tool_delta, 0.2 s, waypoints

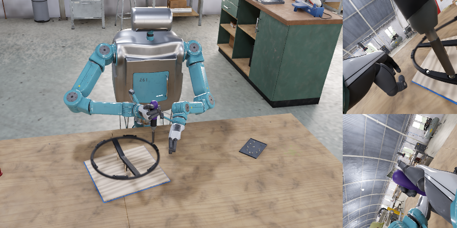R 14 787 1347, 92 -39 -1, 0 4 -100, 0, tips 64 97 78, 21 31 80, 5 27 65. L 44 987 1273, -12 93 -34, 4 35 94, 4, tips 18 -34 106, 18 -61 108, 6 -44 74. Base. Camera 1093, 3 52 85, 100 -5 0

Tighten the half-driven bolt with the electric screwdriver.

R495501499500499500500t500498502i501501488m501505492 L500500500t500500501i500500500m500500499
